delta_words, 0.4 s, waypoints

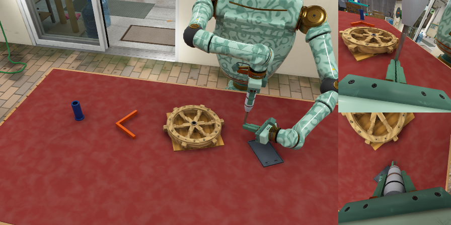R 335 770 915, 0 100 0, 25 0 97, 37. L 344 928 907, -73 27 63, 65 -1 76, 2. Base. Camera 985, -1 68 73, 100 1 0

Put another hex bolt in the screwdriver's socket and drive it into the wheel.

R left 1 up 2 ccw 16 close 10 L right 0 close 1
